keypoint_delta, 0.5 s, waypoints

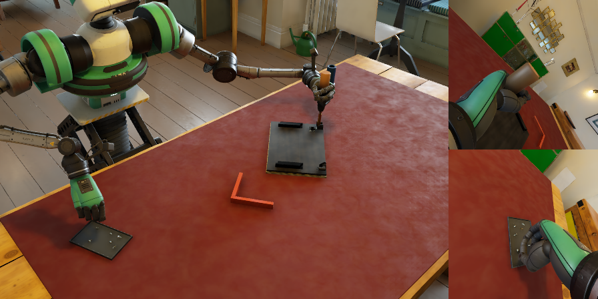R -359 920 960, -1 100 1, 52 1 -85, 0, tips 17 41 107, 19 50 108, 6 44 65, -10 42 58, -22 41 52. L 324 777 1424, -50 -3 -87, -87 1 50, 0, tips 14 -47 121, 23 -44 123, 5 -46 123, -9 -34 66, -21 -36 66. Base. Camera 1720, 0 58 82, 100 0 0

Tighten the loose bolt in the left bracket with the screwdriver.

R500500500t503515490i503487490m500500500r500500500l500500501 L499501500500502500500502500t500482491i495512493m500511493r500497495l500496493 B500500500
